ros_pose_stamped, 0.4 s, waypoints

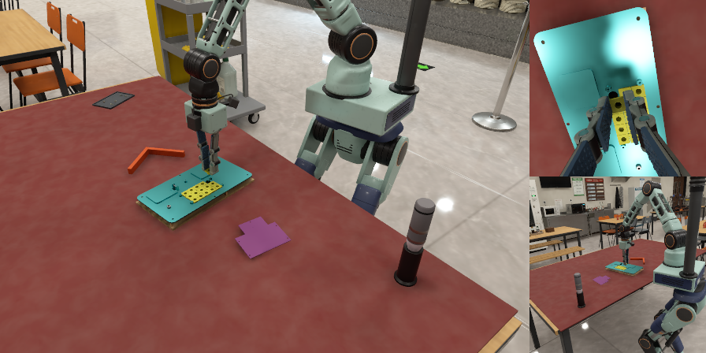R 475 -152 80, 0 -2 -100, 0 100 -2, 18. Base. Camera 1086 568 671, -63 -54 -56, -65 76 -1
pose: {position: {x: 0.4747, y: -0.1520, z: 0.0803}, orientation: {x: -0.001, y: 1.000, z: -0.012, w: 0.002}}
gripper: {position: 0.0185}
base: {forward: 0.0000, left: 0.0000, turn_left: 0.000}

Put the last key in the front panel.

pose: {position: {x: 0.4751, y: -0.1613, z: 0.0588}, orientation: {x: 0.019, y: 1.000, z: -0.002, w: 0.003}}
gripper: {position: 0.0128}
base: {forward: 0.0001, left: 0.0000, turn_left: 0.000}
